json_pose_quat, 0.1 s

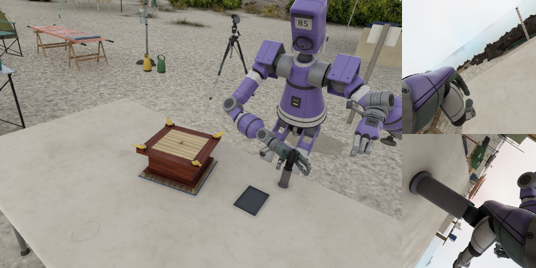R 498 186 130, 87 49 -10, -50 87 -4, 96, tips 15 -12 123, 21 104 125, 4 107 125, -12 106 122. L 582 368 323, 34 2 -94, -94 -8 -34, 3, tips 18 -34 106, 18 -60 108, 6 -44 74, -10 -40 66. Base. Camera 1450 391 763, -71 -51 -49, -62 78 7
{"right": {"position": [0.498, 0.186, 0.130], "rotation": [0.654, -0.205, 0.711, 0.157], "gripper": 0.096, "thumb": [0.015, -0.012, 0.123], "index": [0.021, 0.104, 0.125], "middle": [0.004, 0.107, 0.125], "ring": [-0.012, 0.106, 0.122]}, "left": {"position": [0.582, 0.368, 0.323], "rotation": [0.125, -0.724, 0.668, -0.120], "gripper": 0.003, "thumb": [0.018, -0.034, 0.106], "index": [0.018, -0.060, 0.108], "middle": [0.006, -0.044, 0.074], "ring": [-0.010, -0.040, 0.066]}, "base": [0.000, 0.000, 0.000]}

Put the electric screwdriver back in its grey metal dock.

{"right": {"position": [0.481, 0.177, 0.132], "rotation": [0.654, -0.205, 0.711, 0.158], "index": [0.021, 0.106, 0.125], "ring": [-0.012, 0.107, 0.122]}, "left": {"position": [0.582, 0.368, 0.324], "thumb": [0.018, -0.034, 0.107], "middle": [0.006, -0.044, 0.075]}}
